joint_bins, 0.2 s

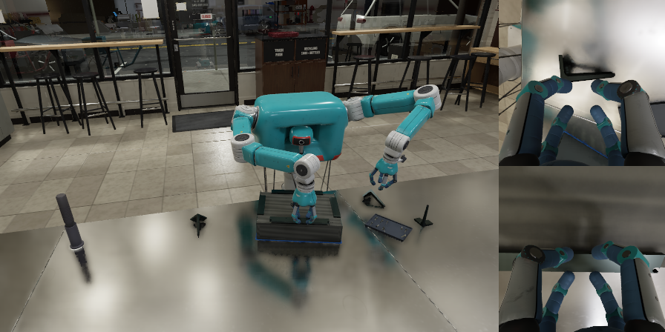R joints 86 28 -65 57 83 -95 13, 585 -127 96, -2 -1 -100, 85 53 -3, 31, tips 0 -22 121, 24 0 122, 0 22 122, -22 0 122. L joints 103 70 -105 113 -67 69 119, 400 262 94, -18 -7 -98, 39 91 -14, 34, tips 0 24 123, 24 0 123, 0 -24 123, -24 0 123. Torso joints 343. Base. Camera 1515 -421 793, -89 10 -45, 13 99 -3

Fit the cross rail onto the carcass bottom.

127 128 128 128 128 129 128 33 128 128 128 128 128 128 128 128 128 128 128 128 128 128 128 128 128 128 128 70 128 128 128 128 128 128 128 128 128 128 128 128 128 128 128 128
